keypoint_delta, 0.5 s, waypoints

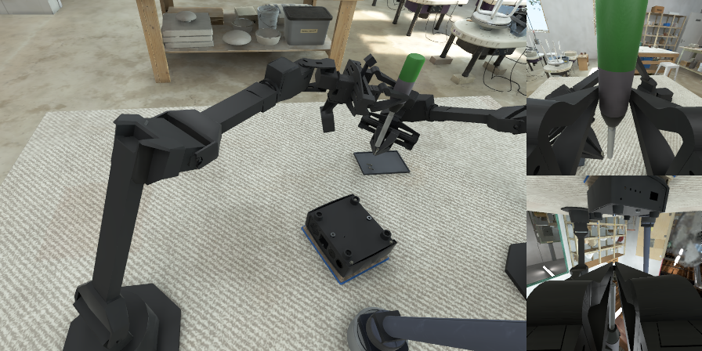R 305 474 544, -53 2 -85, 85 8 -53, 2. L 288 303 520, 99 14 -3, -4 1 -100, 32. Camera 625, 3 73 68, 100 -5 0

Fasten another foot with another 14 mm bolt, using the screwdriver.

R492500491505485496497482501 L500500500500500505500500496
